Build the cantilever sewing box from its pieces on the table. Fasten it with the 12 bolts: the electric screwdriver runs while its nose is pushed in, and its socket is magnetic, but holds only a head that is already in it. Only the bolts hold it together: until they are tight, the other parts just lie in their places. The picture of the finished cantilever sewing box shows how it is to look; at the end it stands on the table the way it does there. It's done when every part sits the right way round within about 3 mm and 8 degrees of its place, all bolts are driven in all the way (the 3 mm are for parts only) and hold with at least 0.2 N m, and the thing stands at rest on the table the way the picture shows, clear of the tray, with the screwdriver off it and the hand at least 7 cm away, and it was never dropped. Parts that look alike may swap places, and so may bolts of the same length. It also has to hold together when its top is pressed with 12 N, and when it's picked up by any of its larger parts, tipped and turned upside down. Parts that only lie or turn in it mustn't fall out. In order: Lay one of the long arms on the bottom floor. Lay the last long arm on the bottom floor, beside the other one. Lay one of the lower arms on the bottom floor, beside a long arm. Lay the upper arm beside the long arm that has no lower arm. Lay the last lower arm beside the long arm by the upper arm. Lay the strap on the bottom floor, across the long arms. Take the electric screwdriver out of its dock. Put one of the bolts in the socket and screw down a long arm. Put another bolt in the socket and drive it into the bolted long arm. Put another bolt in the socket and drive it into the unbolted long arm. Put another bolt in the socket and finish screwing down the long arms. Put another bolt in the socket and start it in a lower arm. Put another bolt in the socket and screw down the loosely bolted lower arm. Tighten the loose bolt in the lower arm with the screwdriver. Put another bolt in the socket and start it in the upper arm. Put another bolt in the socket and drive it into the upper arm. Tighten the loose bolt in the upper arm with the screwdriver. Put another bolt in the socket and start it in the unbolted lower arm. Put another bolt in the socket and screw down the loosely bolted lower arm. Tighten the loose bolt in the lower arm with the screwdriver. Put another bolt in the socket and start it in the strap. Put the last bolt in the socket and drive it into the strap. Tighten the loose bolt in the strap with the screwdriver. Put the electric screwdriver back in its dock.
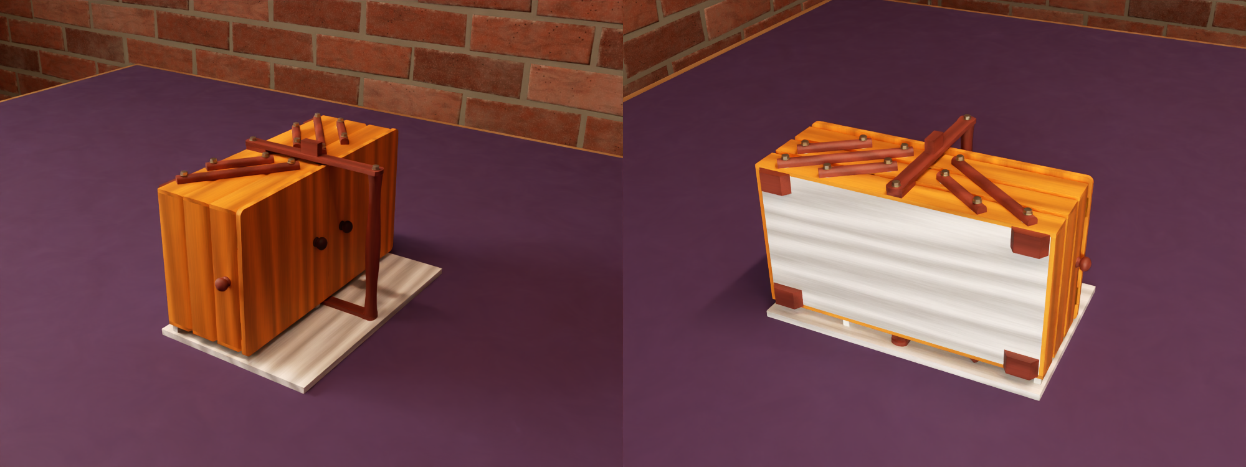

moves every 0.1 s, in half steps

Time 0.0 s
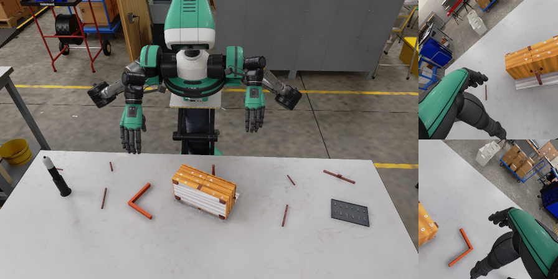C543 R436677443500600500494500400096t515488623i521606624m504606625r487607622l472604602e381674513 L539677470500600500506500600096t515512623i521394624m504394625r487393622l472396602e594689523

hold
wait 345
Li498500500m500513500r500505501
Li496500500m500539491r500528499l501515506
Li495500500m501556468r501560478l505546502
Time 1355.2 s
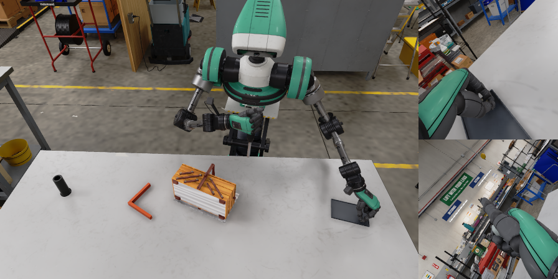C543 R552653453589478539537487408000t568594579i521533568m505530559r489527555l473534566e470718520 L656756403496597477416509553000t514460625i517449625m506455564r490458557l479459552e650727511

L504498507500470500500
L502498508500466500500
L501498506499464498500
L501500506500462500500
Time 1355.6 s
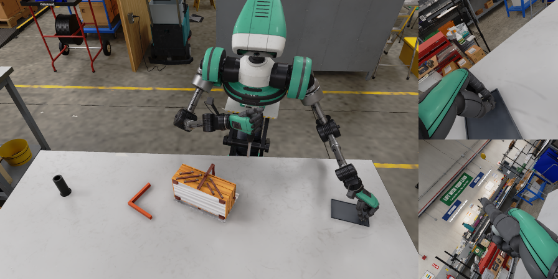C543 R552653453589478539537487408000t568594579i521533568m505530559r489527555l473534566e470718520 L657756404502597476406509532000t514460625i517449625m506455564r490458557l479459552e645728507

L500500504500462500500
L499500506500464500500e476496468
L499498506502464499500
L500498504502462499500
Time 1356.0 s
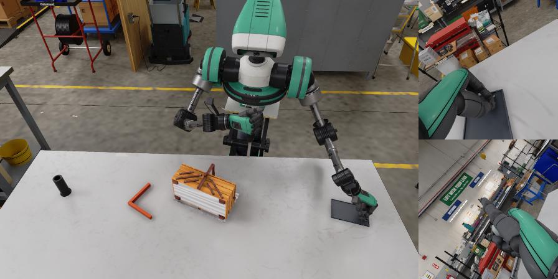C543 R552653453589478539537487408000t568594579i521533568m505530559r489527555l473534566e470718520 L657756406508597478401509506000t514460625i517449625m506455564r490458557l479459552e640728501

L499500506500462500500
L499500506500464500500
L499498506500464500500
L497498507500464500500
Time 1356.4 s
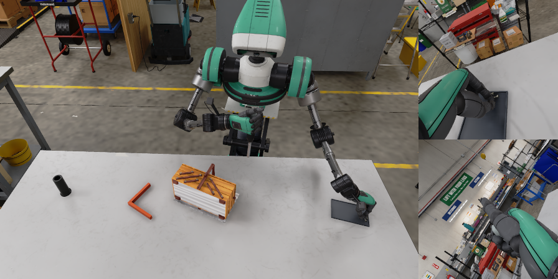C543 R552653453589478539537487408000t568594579i521533568m505530559r489527555l473534566e470718520 L657756407513597481403509479000t514460625i517449625m506455564r490458557l479459552e634727495

L497500507500464500500
L498500508500466500500
L498498508502476499500
L498498508502488499500
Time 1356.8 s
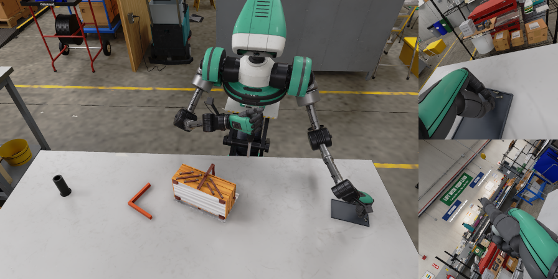C543 R552653453589478539537487408000t568594579i521533568m505530559r489527555l473534566e470718520 L657756408518597484410509457000t514460625i517449625m506455564r490458557l479459552e629724489

L497500511500496500500
L497498511
L497498511
L499500510
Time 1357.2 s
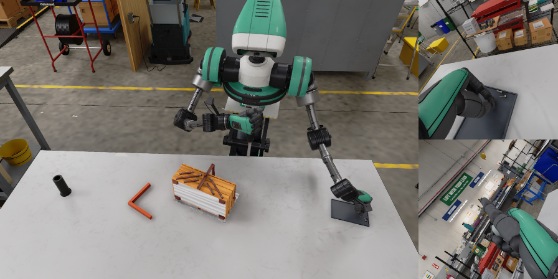C543 R552653453589478539537487408000t568594579i521533568m505530559r489527555l473534566e470718520 L656756410518597484411509456000t514460625i517449625m506455564r490458557l479459552e629725491

L499500510
L497500511
L497498511
L499498510
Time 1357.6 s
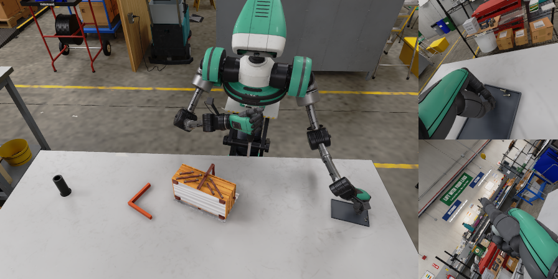C543 R552653453589478539537487408000t568594579i521533568m505530559r489527555l473534566e470718520 L656756412518597484411509456000t514460625i517449625m506455564r490458557l479459552e629727492

L500498507
L499498506
L498492504
L499484503
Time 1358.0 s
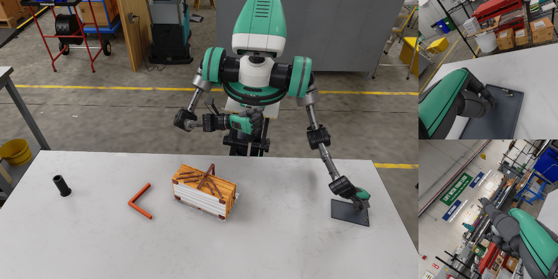C543 R552653453589478539537487408000t568594579i521533568m505530559r489527555l473534566e470718520 L656755413518597484411509456000t514460625i517449625m506455564r490458557l479459552e629727493

L500476500e485500495
L500472500e471504495
L500470500e467504492
L501472502e474502492
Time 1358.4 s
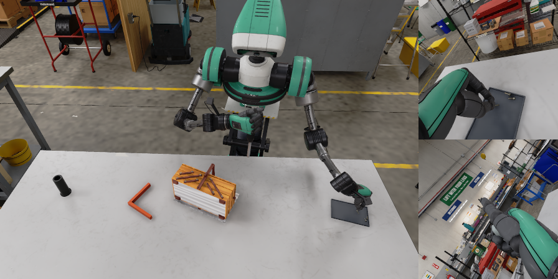C543 R552653453589478539537487408000t568594579i521533568m505530559r489527555l473534566e470718520 L656751414518597484411509456000t514460625i517449625m506455564r490458557l479459552e625728492

L500482500
hold
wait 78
Lt502494498i501504499
Lt501508502i499487503m500501502
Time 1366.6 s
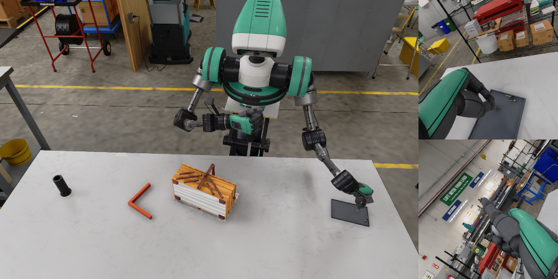C543 R552653453589478539537487408000t568594579i521533568m505530559r489527555l473534566e470718520 L656748413518597485411509456000t514459624i517449626m506455564r490458557l479459552e623727492

Lt500525503i497469503m500501505r500500502l500500501
Lt499540501i497451498m500500506r500500504l501501504
Lt501541498i500463497m500500504r500501503l500501503
Lt501530496m500500502r500502506l501503504
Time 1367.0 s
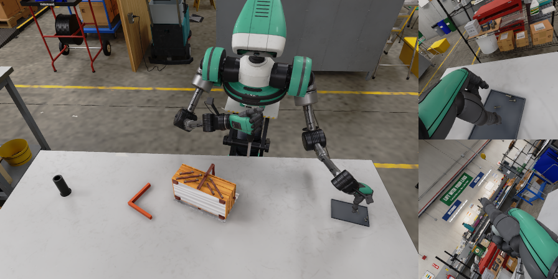C543 R552653453589478539537487408000t568594579i521533568m505530559r489527555l473534566e470718520 L656748413518597485411509456050t514496627i514406627m506456570r490458561l479460555e623727492

Li501488497m500500504l500502503
hold
Lr500500502l500500501
Lm500500501l500499501
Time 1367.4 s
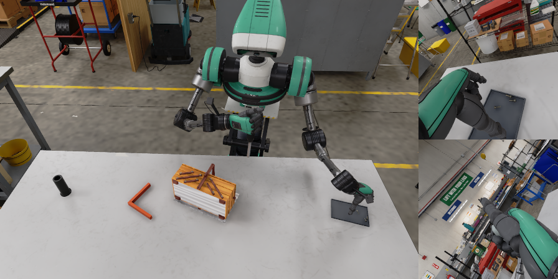C543 R552653453589478539537487408000t568594579i521533568m505530559r489527555l473534566e470718520 L656748413518597485411509456071t515512623i515396624m506456574r490460566l478461559e623727492

hold
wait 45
L501494502t500491501i500505501
L500482500t500485501i500511501e488498496
L501478494500506500500t500486499i500512501e482500494
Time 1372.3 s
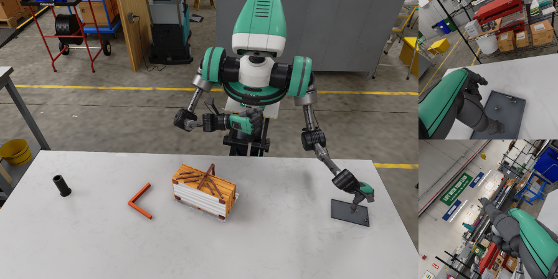C543 R552653453589478539537487408000t568594579i521533568m505530559r489527555l473534566e470717520 L656746413518597484411509456055t515500624i515405626m506456575r490460566l478461559e623727491

L501484483500518500500t500489493i500508498e482502497
L503496475500528500500t500489486i500509490
L504500469500532500500t500490485i500511483
L507502470500532500500t501490489i501510485
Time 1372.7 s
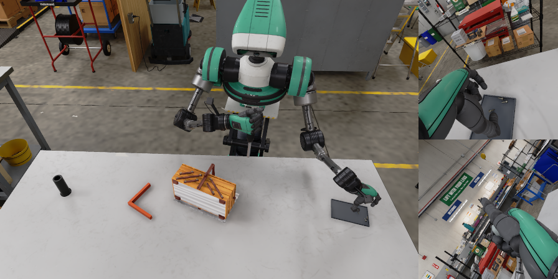C543 R552653453589478539537487408000t568594579i521533568m505530559r489527555l473534566e470718520 L657745408514597482404509474033t516486610i515420612m506456575r490460566l478461559e621728491

L504502469500532500500t501488495i501509492
L503504470498534501500i501510498
L504504469499534503500t501489499i501510499
L506502468499532503500i502512500
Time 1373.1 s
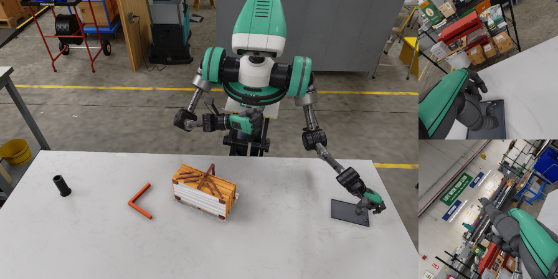C543 R552653453589478539537487408000t568594579i521533568m505530559r489527555l473534566e470718520 L657746401508597479400508498014t517473607i517432608m506456575r490460566l478461559e624728492

L506504468500532500500i502511500
L504504469500534500500t501497500i501505500
L504504469498536501500t500495500i500504499
L504502469498536501500t500501500i500503499
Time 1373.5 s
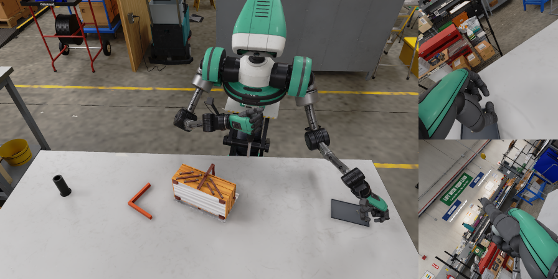C543 R552653453589478539537487408000t568594579i521533568m505530559r489527555l473534566e470718520 L658747394503598478403508523004t518467606i518441608m506456575r490460566l478461559e628727492

L502504468498538501500t500496496i501511495m500500498r500500498l501500499
L502502468501544502500t501487492i503516490m500500497r500500497l501500497
L500504469501550502500t502484491i503515490m500500497
L498502471499556503500t500503504i498491505m500500502r500500501l500500502
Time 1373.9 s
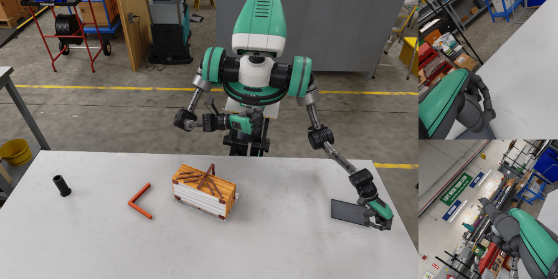C543 R552653453589478539537487408000t568594579i521533568m505530559r489527555l473534566e470718520 L658748387495598480415507553000t518461603i520450603m506456572r490460564l479461557e632726493

L493504474499562503500t499502503l500500502
L489502479501566502500m500500502
L484502486501568502500t500501501r500500501l500500501
L481500493501568502500t500501501
